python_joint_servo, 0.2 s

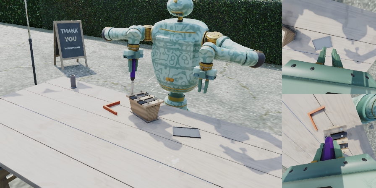R joints 98 31 -82 105 134 -121 48, 456 -110 282, 0 -1 -100, -93 37 -1, 28. L joints 78 65 -66 118 129 -124 94, 418 311 239, 0 0 -100, 1 100 0, 20. Torso joints 324. Base. Camera 1628 649 692, -80 -47 -38, -52 85 4
right.servo_j([1.711, 0.534, -1.432, 1.829, 2.336, -2.116, 0.838])
right.gripper.move(0.028)
left.servo_j([1.368, 1.137, -1.160, 2.066, 2.250, -2.156, 1.632])
left.gripper.move(0.020)
torso.move(0.324)
base.move(0.000, 0.000, 0.000)

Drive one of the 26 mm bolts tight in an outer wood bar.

right.servo_j([1.700, 0.537, -1.429, 1.827, 2.328, -2.110, 0.830])
right.gripper.move(0.000)
left.servo_j([1.369, 1.137, -1.160, 2.064, 2.250, -2.156, 1.632])
